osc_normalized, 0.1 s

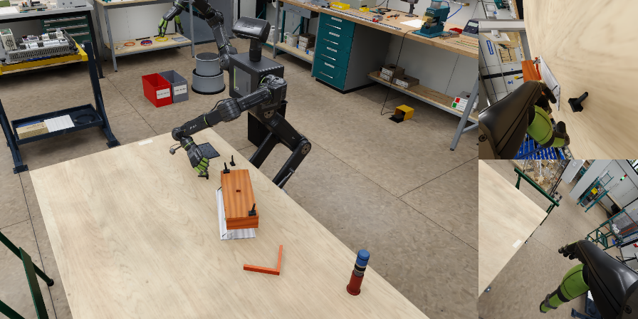R 309 -383 521, 0 0 -100, 100 0 0, 96, tips 15 -12 123, 21 106 124, 4 106 125, -13 107 122, -28 104 102. L 446 250 49, -67 38 -64, -54 -84 7, 25, tips 16 -19 106, 16 -74 108, 6 -43 74, -9 -40 66, -21 -40 60. Base. Camera 1130 1549 1103, -46 -69 -56, -84 54 2

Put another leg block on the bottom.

[0.000, 0.000, 0.000, 0.000, 0.000, 0.000, -1.00, 0.000, 0.000, 0.000, 0.000, 0.000, 0.000, 0.000, 0.000, 0.000, 0.000, 0.000, 0.000, 0.000, 0.000, 0.000, -0.003, 0.002, -0.057, 0.001, 0.000, -0.007, 0.49, 0.000, 0.000, 0.000, 0.000, 0.000, 0.000, 0.000, 0.000, 0.000, 0.000, 0.000, 0.000, 0.000, 0.000, 0.000, 0.000, 0.000, 0.000]
